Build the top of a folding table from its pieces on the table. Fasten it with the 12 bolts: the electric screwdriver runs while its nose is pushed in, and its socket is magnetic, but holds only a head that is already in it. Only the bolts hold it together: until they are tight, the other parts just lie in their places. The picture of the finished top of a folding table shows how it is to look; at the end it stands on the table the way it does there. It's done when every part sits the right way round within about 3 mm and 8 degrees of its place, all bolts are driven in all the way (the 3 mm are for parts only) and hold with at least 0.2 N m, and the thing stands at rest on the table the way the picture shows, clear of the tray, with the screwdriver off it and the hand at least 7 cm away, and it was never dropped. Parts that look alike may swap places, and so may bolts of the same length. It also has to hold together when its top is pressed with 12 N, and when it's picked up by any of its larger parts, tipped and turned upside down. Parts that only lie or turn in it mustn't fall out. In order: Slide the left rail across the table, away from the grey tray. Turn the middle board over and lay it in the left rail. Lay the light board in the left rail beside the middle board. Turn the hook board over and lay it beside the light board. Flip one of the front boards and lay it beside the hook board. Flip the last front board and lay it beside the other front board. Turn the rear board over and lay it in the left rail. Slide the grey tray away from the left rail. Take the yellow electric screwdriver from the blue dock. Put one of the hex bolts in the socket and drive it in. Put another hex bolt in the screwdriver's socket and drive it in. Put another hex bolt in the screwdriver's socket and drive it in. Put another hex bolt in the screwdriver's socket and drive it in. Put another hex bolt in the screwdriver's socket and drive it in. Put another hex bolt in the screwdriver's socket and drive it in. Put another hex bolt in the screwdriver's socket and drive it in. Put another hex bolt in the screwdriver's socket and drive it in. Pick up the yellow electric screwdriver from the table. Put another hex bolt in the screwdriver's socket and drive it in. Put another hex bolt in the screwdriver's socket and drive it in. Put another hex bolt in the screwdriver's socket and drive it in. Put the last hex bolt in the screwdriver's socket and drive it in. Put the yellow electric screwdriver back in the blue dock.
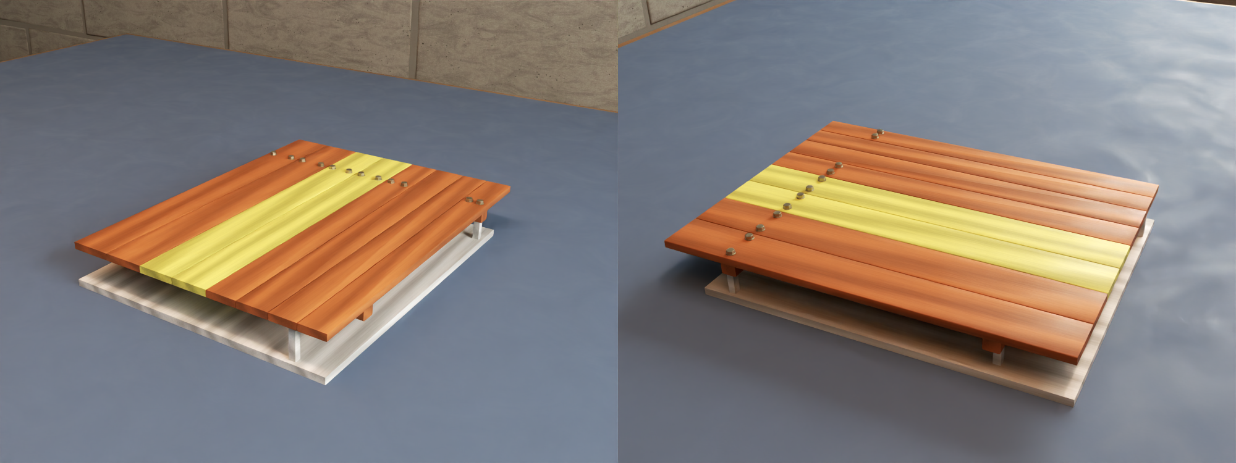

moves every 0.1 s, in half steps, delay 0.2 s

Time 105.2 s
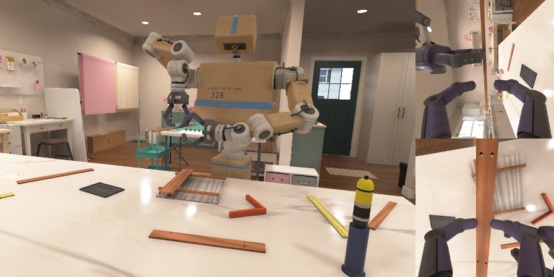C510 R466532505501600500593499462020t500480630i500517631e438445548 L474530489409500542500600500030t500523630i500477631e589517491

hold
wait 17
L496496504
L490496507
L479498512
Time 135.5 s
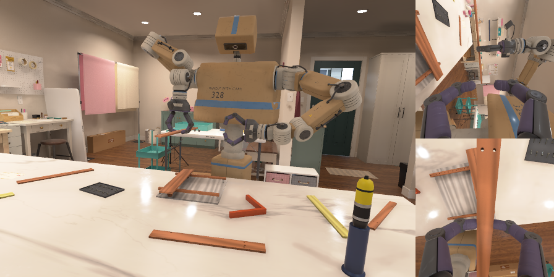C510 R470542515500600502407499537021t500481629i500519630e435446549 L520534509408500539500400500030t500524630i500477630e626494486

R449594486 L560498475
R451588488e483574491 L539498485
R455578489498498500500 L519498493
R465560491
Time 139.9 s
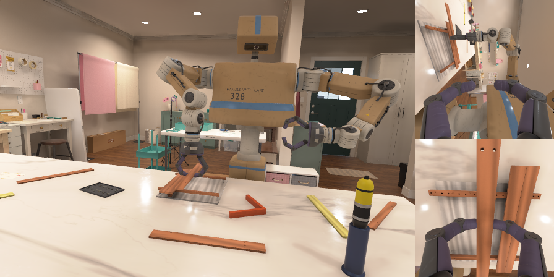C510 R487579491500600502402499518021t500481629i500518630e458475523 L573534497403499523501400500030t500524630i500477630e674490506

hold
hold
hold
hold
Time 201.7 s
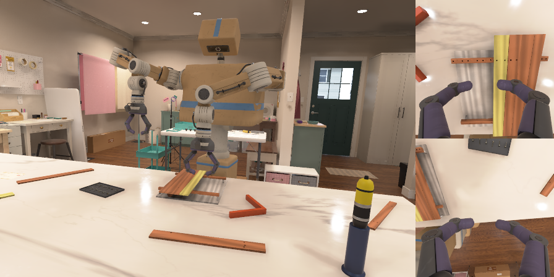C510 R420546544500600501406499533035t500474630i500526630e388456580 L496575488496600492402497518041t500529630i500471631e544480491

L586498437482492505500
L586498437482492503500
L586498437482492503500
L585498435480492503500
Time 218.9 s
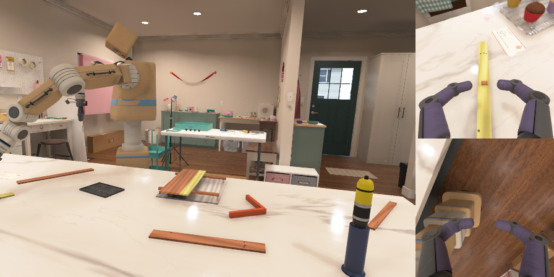C510 R293546664500600501465499594035t500474630i500526630e301456713 L300582448455570445422499563041t500529630i500471631e370491487

L500546494
L502530498498502502500
L502518500
L504510502
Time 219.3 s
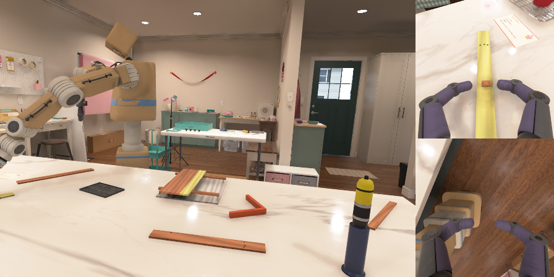C510 R293546664500600501465499594035t500474630i500526630e301456713 L299595445454571446423499564041t500529630i500471631e365501493

L502504504
L502502504
hold
Lt500501500i500501500
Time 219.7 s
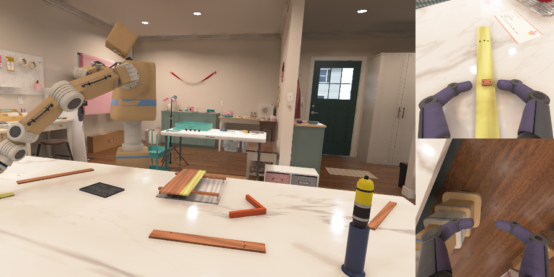C510 R294546664500600501465499594035t500474630i500526630e301456713 L299598445453570445423499564041t500529630i500471630e365505495

hold
hold
hold
Li500501501
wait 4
Lt500501501
hold
Li500501501
hold
hold
Li500501501
hold
hold
Lt500495501i500505501
Lt500495500i500505500
Lt500495500
Lt500497500i500505500
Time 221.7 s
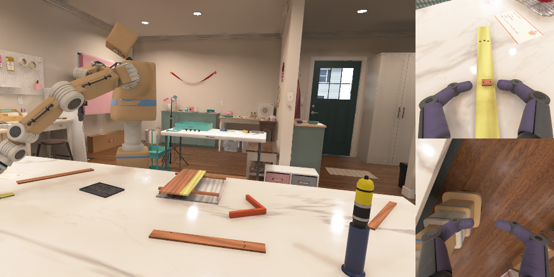C510 R293546664501600501465499594035t500474630i500526630e301456713 L299598445453570445423499564041t500529630i500472631e365505495

Lt500498500i500505500
Lt500498500i500505500
Lt500503500i500505500
Lt500500499i500503499
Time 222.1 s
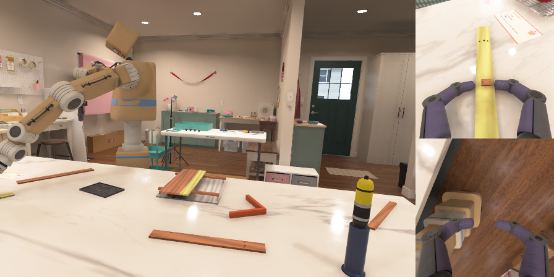C510 R293546664501600501465499594035t500474630i500526630e301456713 L299598445453570445423499564031t500524630i500477630e365505495

Lt500495497i500510495
Lt500488495i500517491
Lt500487495i500519490
Lt500486495i500520490
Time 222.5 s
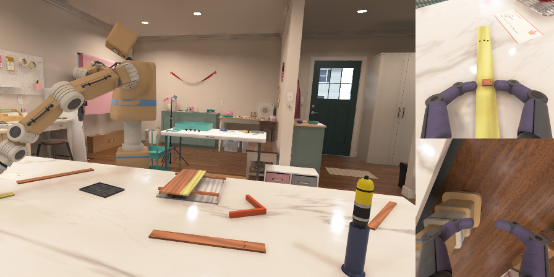C510 R293546664501600501465499594035t500474630i500526630e301456713 L299598445453570446423499564027t500523629i500480629e365505495

Li500521489
L504500502t500487494
hold
L504498502
L504496500
L504486500
L504470502
L502454504
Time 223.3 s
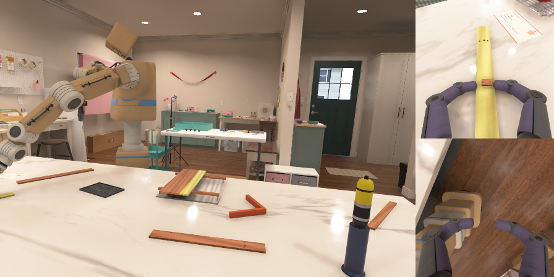C510 R293546664501600501465499594035t500474630i500526630e301456713 L299598445453570446423499564026t500522630i500480630e365505495

L502444502t500486492
L502448502
L502460502
L500476502
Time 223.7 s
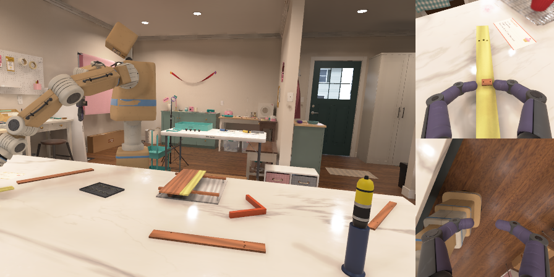C510 R293546664501600501465499594035t500474630i500526630e301456713 L299591445453570446423499564026t500522630i500480630e367498491

hold
L502494502
hold
hold
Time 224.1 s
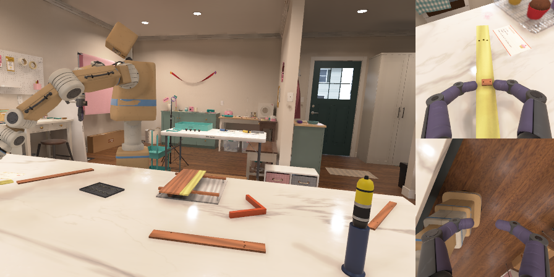C510 R293546664501600501465499594035t500474630i500526630e301456713 L299585445453570446423499564026t500522630i500480630e369494489

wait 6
Li500521489
hold
hold
hold
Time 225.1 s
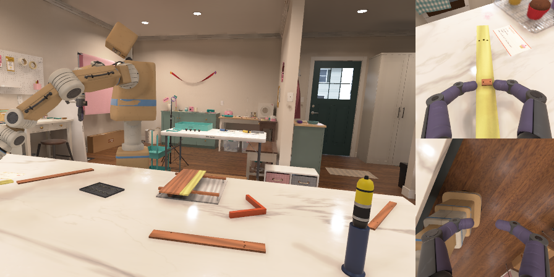C510 R293546664501600501465499594035t500474630i500526630e301456713 L299585445453570446423499564026t500522630i500480630e369494489

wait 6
L501492510
L502486522500502500500
L501478542500506500500
L500472558500510500500
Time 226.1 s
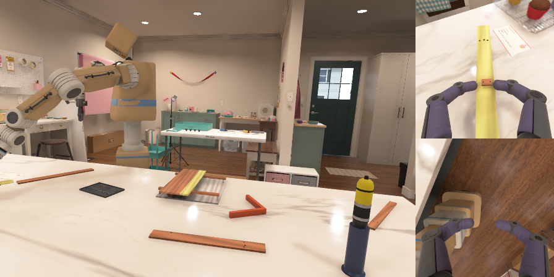C510 R293546664501600501465499594035t500474630i500526630e301456713 L299585446453570446423499564026t500522630i500480630e369494488

L498464574500512500500
L499460588500512498500
L499458594500514498500
L499454596500514500500
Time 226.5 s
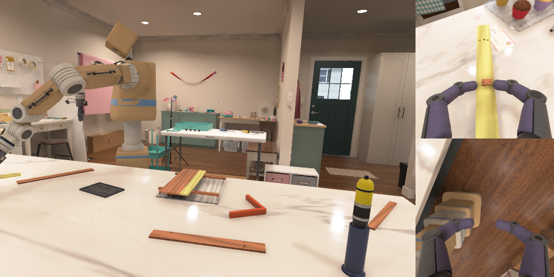C510 R293546664501600501465499594035t500474630i500526630e301456713 L299580455451570448427499568026t500522630i500480630e372489486

L499454594500514500500
L497456594502514500500
L499458592502514500500
L499456594500514500500
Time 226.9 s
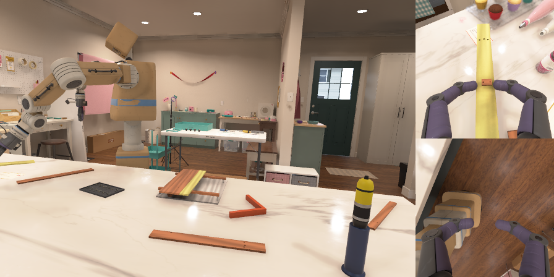C510 R293546664501600501465499594035t500474630i500526630e301456713 L298572474446570453434499575026t500522630i500480630e373484485

L499456594500514498500
L497456596500514498500
L497456592500514498500
L499456592500514498500e437472545
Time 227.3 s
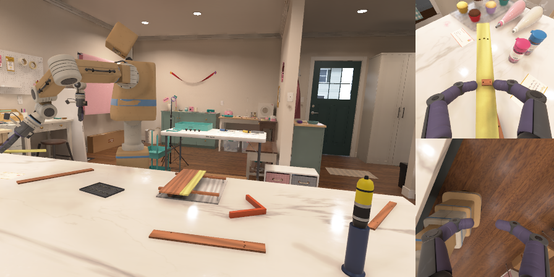C510 R293546664501600501465499594035t500474630i500526630e301456713 L297562496440570461444499583026t500522630i500480630e368481487

L499456596500514500500e428452560
L501456596500512498500e425434576
L499456594500512498500e430420589
L499458594500512498500e441416599
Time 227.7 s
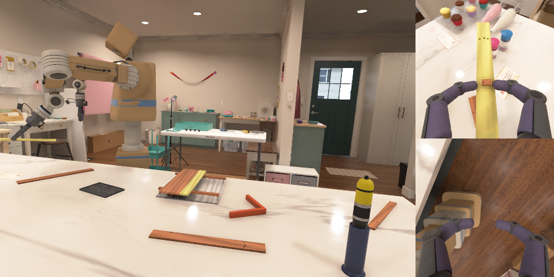C510 R293546664501600501465499594035t500474630i500526630e301456713 L297553516436570468454499589026t500522630i500480630e355474496

L499456594500514498500e456416604
L501456594500514498500e469430597
L503458592500514498500e483438592
L501458588500512500500
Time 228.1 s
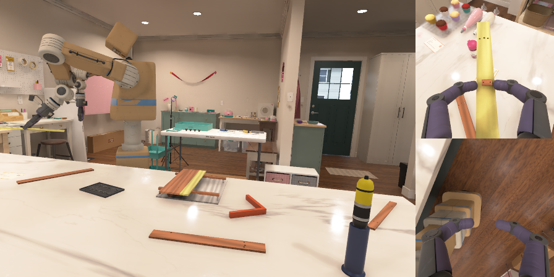C510 R293546664501600501465499594035t500474630i500526630e301456713 L296545533434570473461499592025t500522630i500480630e343457516

L502462576500512500500e499464560
L500472558500510500500
L501480538
L501488520502502500500
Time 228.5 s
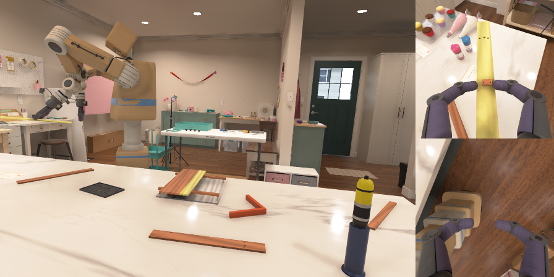C510 R293546665501600501465499594035t500474630i500526630e301456713 L295536554432571480472500596025t500522630i500480630e340446534

L503494508502502500500
hold
hold
hold
